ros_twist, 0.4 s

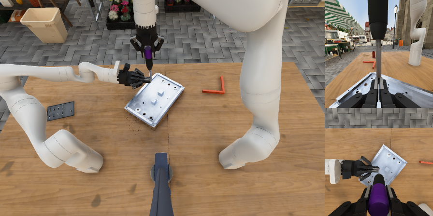R 444 45 330, 0 1 -100, 0 -100 -1, 31. L 446 67 149, -9 -99 -11, -100 9 0, 2. Camera -94 -2 808, 49 -1 -87, -2 -100 0

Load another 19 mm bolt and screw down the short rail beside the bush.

right_twist: {linear: {x: 0.000, y: 0.000, z: 0.000}, angular: {x: 0.00, y: 0.00, z: 0.00}}
right_gripper: {position: 0.000}
left_twist: {linear: {x: 0.000, y: 0.001, z: -0.001}, angular: {x: -0.01, y: 0.00, z: 0.00}}
left_gripper: {position: 0.016}
